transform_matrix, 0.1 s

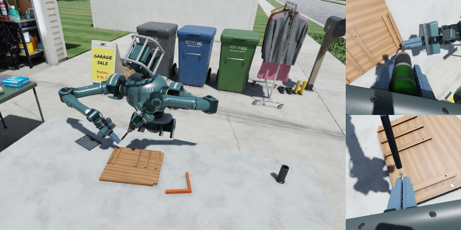R 384 -44 87, 0 71 -70, 100 0 0, 2. L 388 76 243, 0 -58 -82, -47 -72 51, 35. Base. Camera 1360 533 930, -83 -21 -51, -27 96 4
right matrix: 0.004 1.000 0.002 0.384 0.700 -0.004 0.714 -0.044 0.714 -0.002 -0.700 0.087; gripper: 0.002
left matrix: 0.883 -0.470 -0.002 0.388 -0.386 -0.721 -0.575 0.076 0.269 0.509 -0.818 0.243; gripper: 0.035
base: 0.000 0.000 0.000

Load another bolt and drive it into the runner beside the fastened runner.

right matrix: 0.004 1.000 0.002 0.385 0.700 -0.004 0.714 -0.042 0.714 -0.001 -0.700 0.089; gripper: 0.000
left matrix: 0.883 -0.470 -0.002 0.388 -0.385 -0.720 -0.577 0.077 0.270 0.510 -0.817 0.244; gripper: 0.000
